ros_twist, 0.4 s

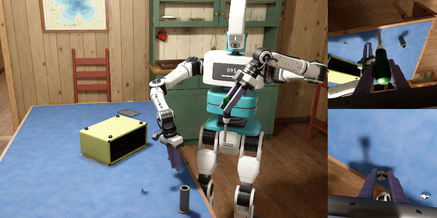R 572 -154 60, -8 18 -98, -57 -81 -10, 30. L 568 54 378, 28 -47 -84, 86 51 0, 38. Base. Camera 1901 283 829, -88 -33 -33, -36 93 1

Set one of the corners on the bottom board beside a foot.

right_twist: {linear: {x: -0.003, y: 0.000, z: 0.213}, angular: {x: 0.00, y: 0.01, z: 0.00}}
right_gripper: {position: 0.025}
left_twist: {linear: {x: 0.000, y: 0.000, z: 0.000}, angular: {x: 0.00, y: 0.00, z: 0.00}}
left_gripper: {position: 0.000}
cmd_vel: {linear: {x: 0.000, y: 0.000}, angular: {z: 0.000}}
